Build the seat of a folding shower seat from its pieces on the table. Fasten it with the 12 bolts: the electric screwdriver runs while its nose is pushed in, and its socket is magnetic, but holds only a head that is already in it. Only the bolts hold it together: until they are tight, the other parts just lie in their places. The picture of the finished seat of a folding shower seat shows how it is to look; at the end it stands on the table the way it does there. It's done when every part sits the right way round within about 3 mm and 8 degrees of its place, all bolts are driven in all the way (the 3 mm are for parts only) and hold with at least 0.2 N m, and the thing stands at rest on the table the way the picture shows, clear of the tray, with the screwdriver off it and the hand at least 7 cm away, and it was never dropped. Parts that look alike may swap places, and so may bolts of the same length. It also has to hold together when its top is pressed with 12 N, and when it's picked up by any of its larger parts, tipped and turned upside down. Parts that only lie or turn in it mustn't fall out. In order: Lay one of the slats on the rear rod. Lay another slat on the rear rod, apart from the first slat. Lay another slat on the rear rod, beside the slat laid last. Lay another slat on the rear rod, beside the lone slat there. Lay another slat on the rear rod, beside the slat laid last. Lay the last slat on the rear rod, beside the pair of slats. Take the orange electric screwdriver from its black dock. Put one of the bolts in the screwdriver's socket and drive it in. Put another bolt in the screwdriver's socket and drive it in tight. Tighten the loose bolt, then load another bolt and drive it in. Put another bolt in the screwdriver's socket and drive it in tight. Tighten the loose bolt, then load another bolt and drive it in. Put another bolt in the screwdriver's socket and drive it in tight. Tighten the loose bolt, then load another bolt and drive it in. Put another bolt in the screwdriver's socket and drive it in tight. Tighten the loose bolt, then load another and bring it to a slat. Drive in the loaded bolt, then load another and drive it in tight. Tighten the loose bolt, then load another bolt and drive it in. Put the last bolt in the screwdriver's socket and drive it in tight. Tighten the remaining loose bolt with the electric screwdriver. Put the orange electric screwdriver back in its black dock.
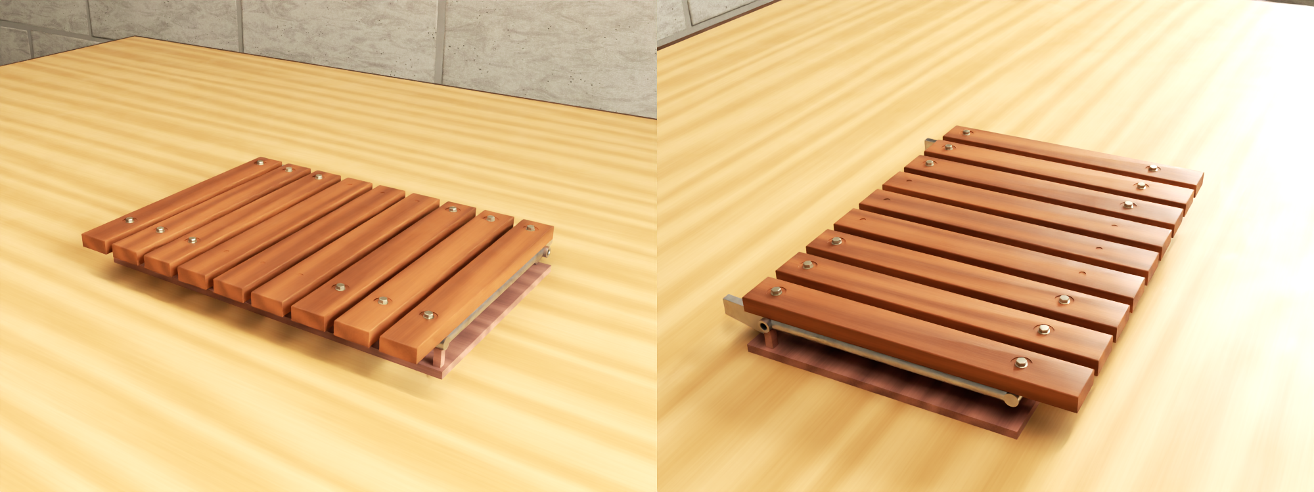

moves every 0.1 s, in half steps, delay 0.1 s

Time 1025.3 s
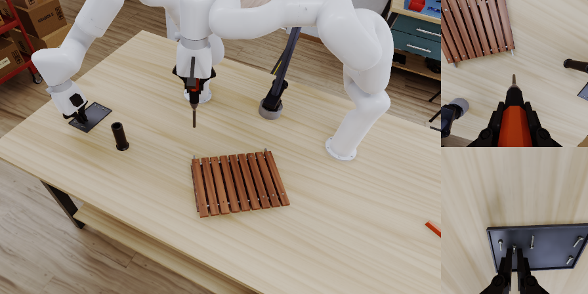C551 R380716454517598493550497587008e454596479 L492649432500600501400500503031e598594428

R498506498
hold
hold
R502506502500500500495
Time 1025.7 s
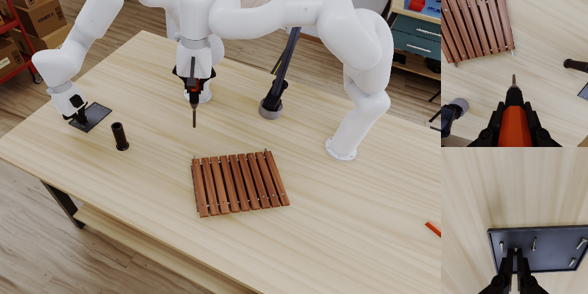C551 R379716453516598493550498587007e454596479 L492649432500600501400500503031e598594428

hold
hold
R502506502502500498494
hold
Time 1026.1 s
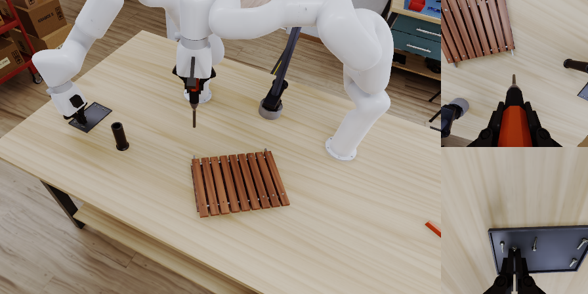C551 R379716453516598493550498587002e454596479 L492649432500600501400500503031e598594428

hold
hold
hold
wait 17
R503500505 L500496500
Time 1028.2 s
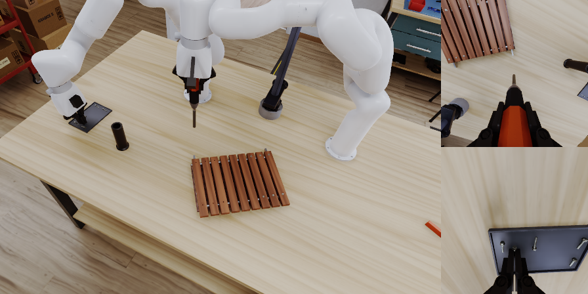C551 R379716453516598494550498587002e454596479 L492649432500600501400500503031e598594428

R503480505 L500486498
R506462503498498500500 L501480496
R514452498492488499500 L499492496
R538466504487472494500 L498512498
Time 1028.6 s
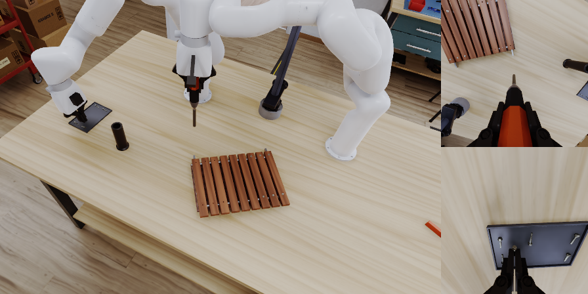C551 R380711453516598493549499587002e457593482 L492647431499600501400499503031e598594428

R563482508477452492500 L500516500
R579488511467436491500
R595496514462426488500
R597496514459426489500
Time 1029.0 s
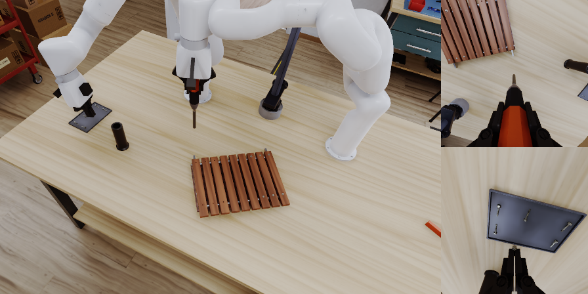C551 R394707456527595483514513598002e463588489 L492649431500600501400500503031e598594428

R599494516455426493500
R599494514452430494500
R599494514450430496500
R596494510448432497500
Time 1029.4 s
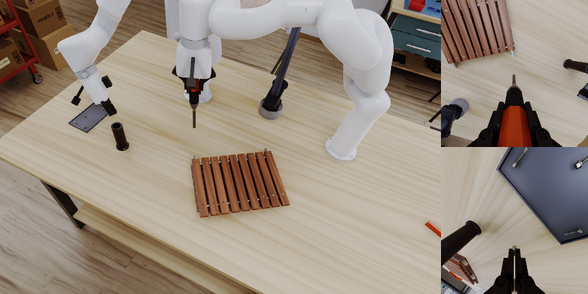C551 R415706459543586472465544583002e469584496 L492649431500600501400500503031e598594428

R594496505445436499500
R594498495443438503500
R590498484440442504500
R590496472436444506500
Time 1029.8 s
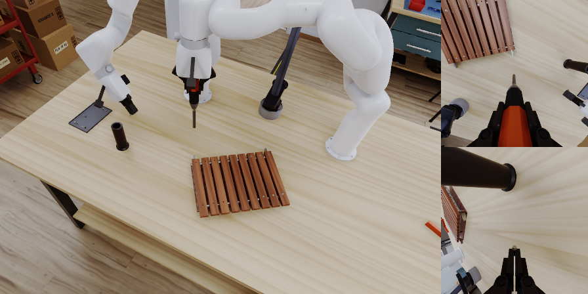C551 R435705460557573464435568535002e472583498 L492649431500600501400500503031e598594428

R585496463436448508500
R586496459434450509500
R586496455431454511500
R584496457429458513500
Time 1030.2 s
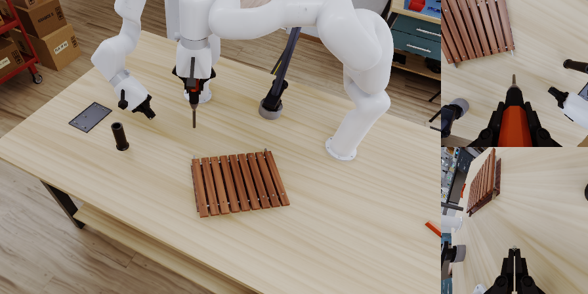C551 R453705452569558457429566476002e472583497 L492649431500600501400500503031e598594428

R590494456424460516500
R588492458422464516500
R584492459424466516500
R578494458431470515500
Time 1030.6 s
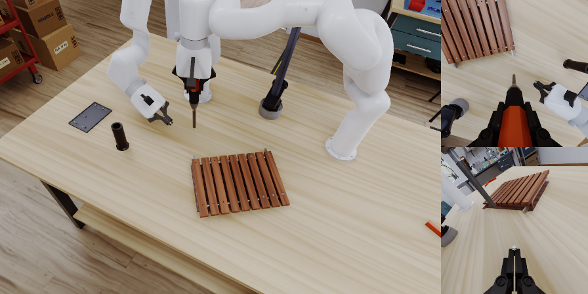C551 R471703443577540451438532428002e469584494 L492649431500600501400500503031e598594428

R569496463448478510500
R554498468468488507500
R541500472485496504500
R534502479
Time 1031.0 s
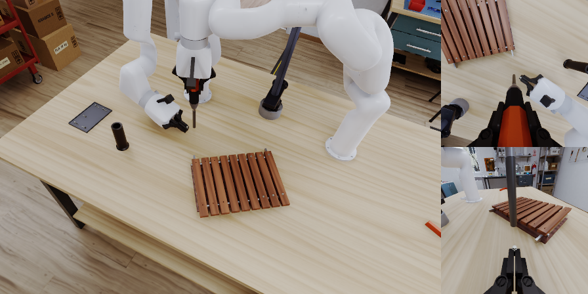C551 R485703436582529451449501414002e467586489 L492649431500600501400500503031e598594428

R518502489
hold
hold
hold
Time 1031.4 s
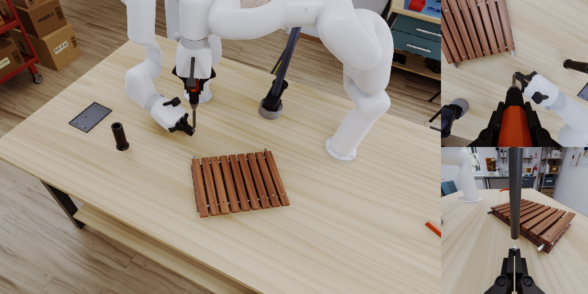C551 R488703434582529451448501415002e467586489 L492649431500600501400500503031e598594428

hold
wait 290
L500502500
L498506500
L498508500
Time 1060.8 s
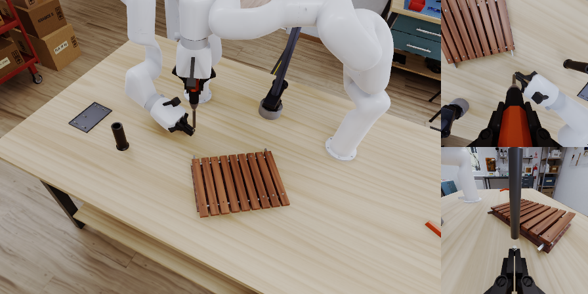C551 R488703434582529451448501415002e467586489 L492650431500600501400500503031e598594428

L500508502
L500508502
L498508502
L498508502
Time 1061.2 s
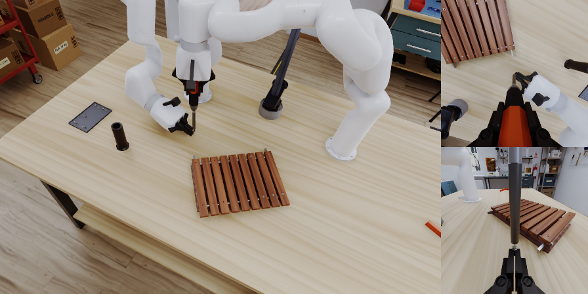C551 R488703434582529451448501415002e467586489 L491652432500600501400500503031e598594428

L498508502
L500504502
hold
hold
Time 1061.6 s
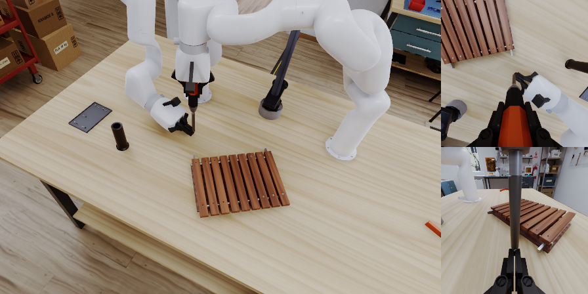C551 R488703434582529451448501415002e467586489 L491653432500600501400500503031e598594428

hold
Le500500488
hold
hold
hold
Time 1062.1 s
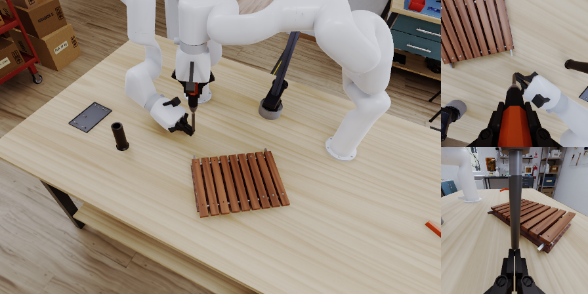C551 R488703434582529451448501415002e467586489 L491653432500600501400500503031e598594426

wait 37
L500500500
L498504500
L498510498
L500514498
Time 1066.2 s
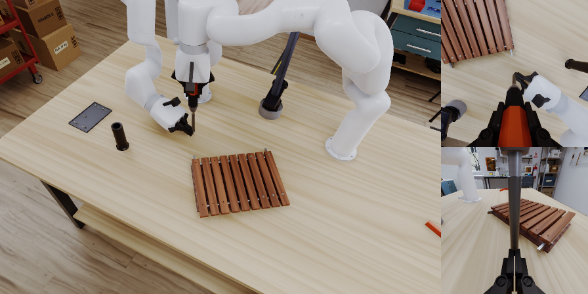C551 R488703434582529450448501415002e467586489 L491654432500600501400500503031e597594426

L500516498
L500516500
hold
hold
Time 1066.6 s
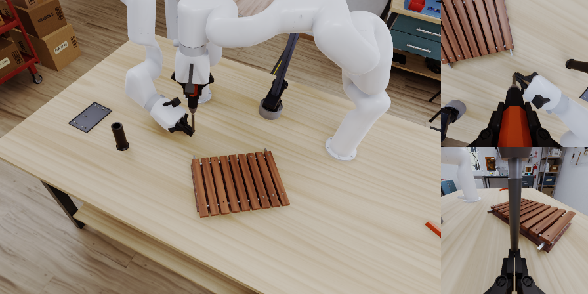C551 R488704434582529451448501415002e468586489 L491655432500600502400500503031e597594426

L500508498
R500496500 L502502498
L502498498
hold
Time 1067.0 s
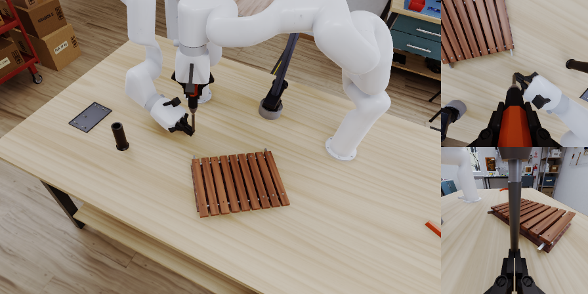C551 R488703434582529451448501415002e468586489 L491654432500600502400500503031e597594426

L500504500
hold
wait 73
R500498500498500500514
R500498500498500500507
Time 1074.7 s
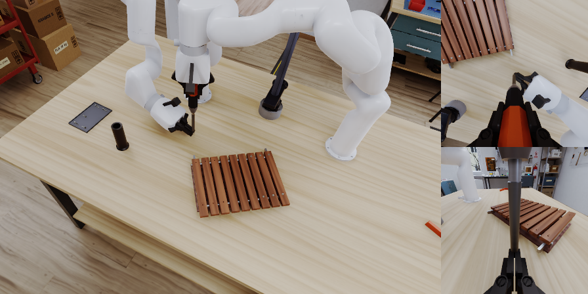C551 R488703434582529450448501415004e468586489 L491654432500600501400500503031e598594426

hold
hold
hold
R489498506
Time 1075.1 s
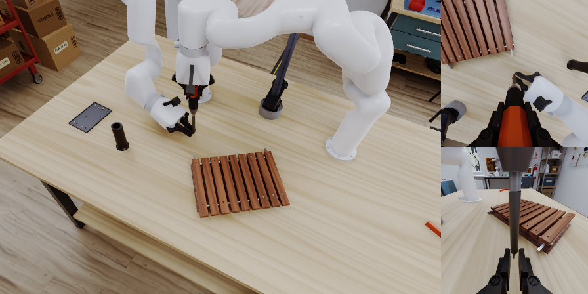C551 R488703434582528450448500415013e468586489 L491656432500600501400500503031e597594426

R471492517
R453488529503500505500 L500490500
R444490535507500509503 L500480498
R430494543513498518503 L508478487
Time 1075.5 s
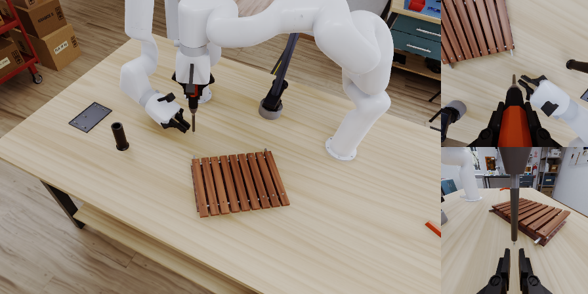C551 R481701438581531450448500415013e468585491 L491654432500600501400500503031e598594426

R416498553520498528503 L523486473
R403500557523498534496 L543492450
R407502558525498534495 L556494432
R401502557527500535500 L564494417
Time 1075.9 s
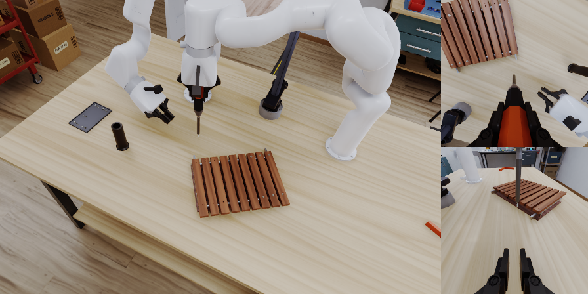C551 R464701449573552456448502415016e476582498 L497652425500600501400500503031e602591425

R402502555527500535504 L567498416
R400502553524498536500 L556504428
R399502546524498536500 L539508450
R397502538526498537500 L523518471
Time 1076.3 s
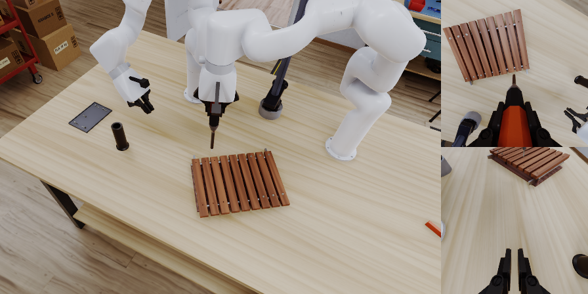C551 R440701461554578469447503415010e482580502 L510653408499600502400499503031e616585425

R394502529526498537500 L510526487
R391500521526498537500 L503522496
R392500515524500536500 L500510500
R392498505524500536500
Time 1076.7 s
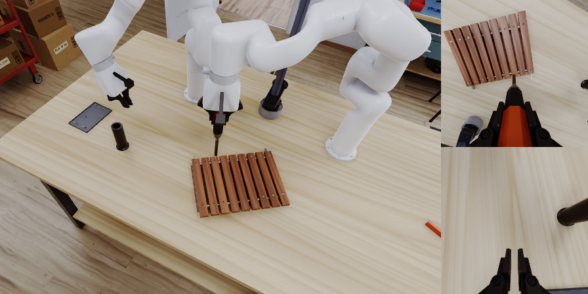C551 R421701466536592483447505416010e481580502 L512657406500600501400500503031e617584425

R391502500524500536500
R388502494526498539500
R392500492526498537503
R392498488524498536503
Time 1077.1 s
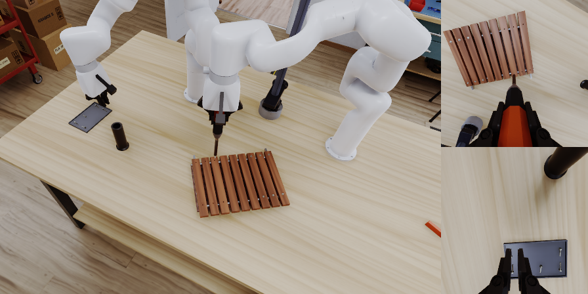C551 R395701466508600502445506416010e473582497 L512657406500600501400500503031e617584425

R394500489523500534503
R414510490519500530495
R440522492513498522500
R468534495508498513500
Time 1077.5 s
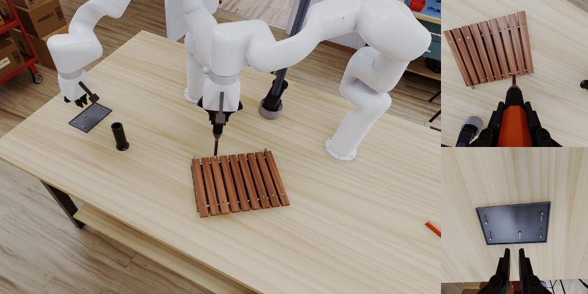C551 R378703464488598515444506417012e465586492 L512657406500600501400500503031e617584425

R484538497503500507505
R497528495
R502516500
hold
